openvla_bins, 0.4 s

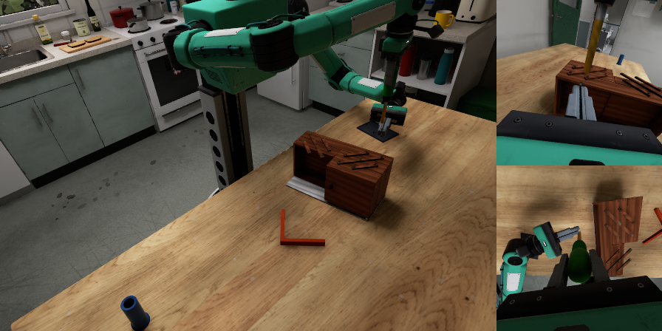R 419 -256 918, 10 78 61, -60 54 -59, 34. L 444 -114 1039, -46 68 -57, -87 -23 43, 2. Base. Camera 1544, -10 -78 -61

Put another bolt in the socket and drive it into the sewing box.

132 142 138 128 128 128 1 128 128 128 128 128 128 0 128 128 128
